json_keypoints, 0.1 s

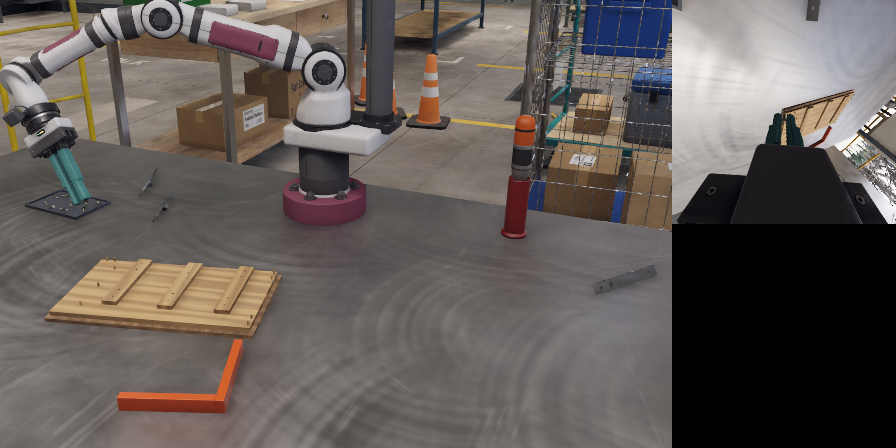R 330 -325 857, 18 59 -79, -28 80 53, 6. Camera 1176 582 1318, -82 -39 -41, -42 91 -1
{"arm": {"points": [307.9, -395.4, 951.9, 333.5, -335.3, 850.3, 326.1, -314.4, 864.2]}}

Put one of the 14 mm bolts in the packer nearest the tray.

{"arm": {"points": [334.2, -364.3, 939.5, 368.1, -285.6, 854.9, 357.1, -272.2, 865.4]}}
